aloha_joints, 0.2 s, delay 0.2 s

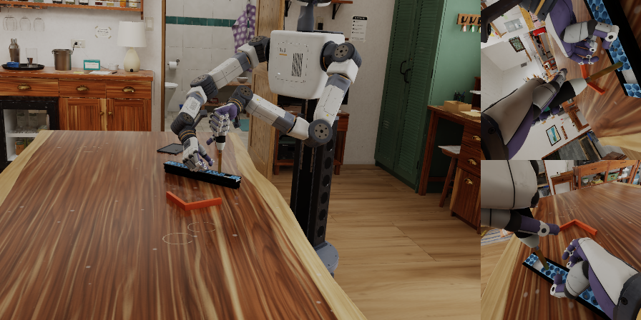R joints 60 12 -78 47 118 -37 -10, 648 64 54, -33 63 -70, 89 46 -1, 21, tips 17 22 106, 17 72 108, 6 44 75, -10 40 66, -21 39 59. L joints 33 6 -39 95 -29 -79 -26, 657 137 189, 47 78 -41, -82 55 12, 0, tips 66 -96 78, 21 -32 80, 6 -27 64, -11 -25 55, -27 -28 48. Torso joints 704. Base. Camera 1831 1252 574, -72 -64 -28, -67 74 5
[0.579, 0.106, -0.679, 1.661, -0.511, -1.374, -0.447, 0.00, 0.066, -0.096, 0.078, 0.021, -0.032, 0.080, 0.006, -0.027, 0.064, -0.011, -0.025, 0.055, -0.027, -0.028, 0.048, 1.044, 0.208, -1.360, 0.812, 2.059, -0.641, -0.178, 0.22, 0.017, 0.022, 0.106, 0.017, 0.072, 0.108, 0.006, 0.044, 0.075, -0.010, 0.040, 0.066, -0.021, 0.039, 0.059, 0.704, 0.000, 0.000, 0.000]

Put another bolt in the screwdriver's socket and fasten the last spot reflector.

[0.585, 0.105, -0.671, 1.650, -0.501, -1.367, -0.448, 0.00, 0.065, -0.095, 0.080, 0.021, -0.031, 0.075, 0.005, -0.030, 0.061, -0.012, -0.027, 0.052, -0.027, -0.028, 0.048, 1.044, 0.208, -1.361, 0.813, 2.059, -0.641, -0.178, 0.22, 0.017, 0.022, 0.107, 0.017, 0.072, 0.107, 0.006, 0.044, 0.075, -0.010, 0.040, 0.066, -0.022, 0.039, 0.059, 0.704, 0.000, 0.000, 0.000]
